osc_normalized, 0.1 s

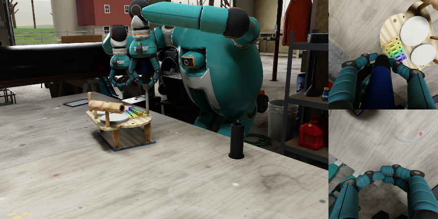R 451 -140 132, 0 0 -100, 70 -71 0, 0, tips 0 -5 128, 12 3 129, -12 4 130. L 539 181 207, -5 0 -100, 69 -72 -4, 17, tips 0 18 145, 12 -18 146, -12 -14 147. Base. Camera 1105 1008 383, -59 -76 -26, -79 62 -3

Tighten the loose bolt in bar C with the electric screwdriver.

[0.000, 0.000, 0.000, 0.000, 0.000, 0.000, 1.00, 0.000, 0.000, 0.000, 0.000, 0.000, 0.000, 0.000, 0.000, 0.000, 0.000, -0.002, 0.000, 0.000, 0.000, 0.000, 0.97, 0.000, 0.000, 0.000, 0.000, 0.000, 0.000, 0.000, 0.000, 0.000, 0.000, 0.000, 0.000]
